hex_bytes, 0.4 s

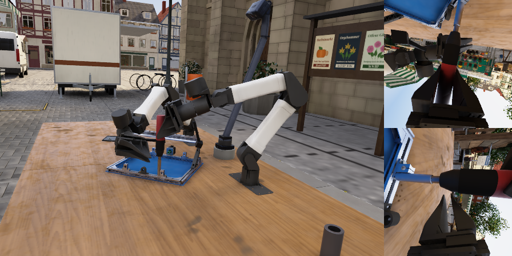R -133 312 921, 42 23 -88, 28 -95 -12, 13. L -99 240 963, -91 41 -4, 4 0 -100, 31. Camera 408, 1 21 98, 100 -5 0

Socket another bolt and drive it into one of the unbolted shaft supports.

800800800800800800D227DF80080580381B804B86
